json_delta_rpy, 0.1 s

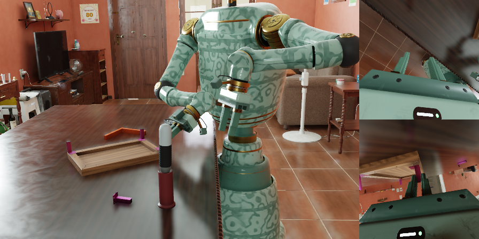R 446 44 72, 83 -10 -55, 12 99 0, 12. L 403 329 162, 25 -6 -97, -26 -97 0, 50. Base. Camera 1145 1125 483, -56 -79 -26, -81 59 -3

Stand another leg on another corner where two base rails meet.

{"right": {"position": {"x": -0.6, "y": -0.1, "z": -0.6}, "grip": 0.00}}
